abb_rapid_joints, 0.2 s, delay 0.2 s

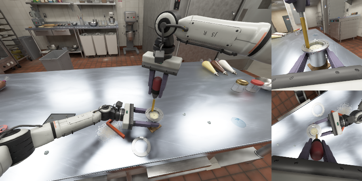R joints 108 21 -93 79 -76 94 -94, 516 -88 216, 4 2 -100, 47 88 3, 36. L joints 58 25 -83 73 -23 41 -102, 497 -102 58, 0 -98 -18, -100 0 -1, 66. Torso joints 279. Base. Head 0 37. Camera 156 0 502, 79 0 -61, 0 -100 0
T_ROB_R: MoveAbsJ [108.2,21.2,-93.4,79.1,-75.7,94.3,-93.7], vmax, fine, tool0;
T_ROB_R: g_MoveTo 35.7;
T_ROB_L: MoveAbsJ [57.7,25.5,-83.2,72.5,-23.4,40.5,-102.1], vmax, fine, tool0;
T_ROB_L: g_MoveTo 65.9;
Set_torso [279.5];
Set_base [0.0,0.0,0.0];
Set_head [0.0,37.4];

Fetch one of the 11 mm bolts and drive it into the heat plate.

T_ROB_R: MoveAbsJ [107.6,21.3,-93.6,79.4,-76.0,93.8,-93.6], vmax, fine, tool0;
T_ROB_R: g_MoveTo 25.7;
T_ROB_L: MoveAbsJ [57.8,25.5,-83.2,72.6,-23.4,40.5,-102.1], vmax, fine, tool0;
T_ROB_L: g_MoveTo 55.8;
